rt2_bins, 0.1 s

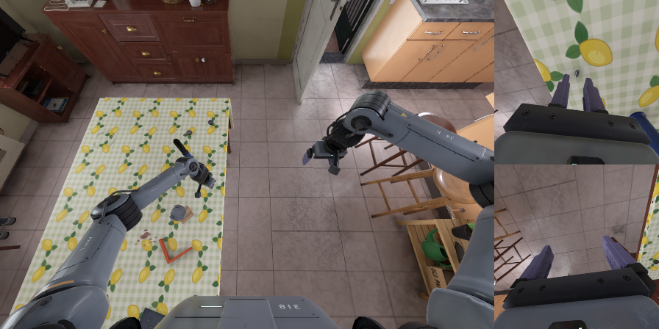R 467 -281 373, 0 0 -100, 0 100 0, 94. L 451 217 49, 0 -1 -100, 41 91 -1, 28. Base. Head 0 69. Camera 216 0 978, 36 0 -93, 0 -100 0

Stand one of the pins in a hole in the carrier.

0 128 128 128 128 128 128 0 129 128 127 128 128 128 190 128 128 128 128 128
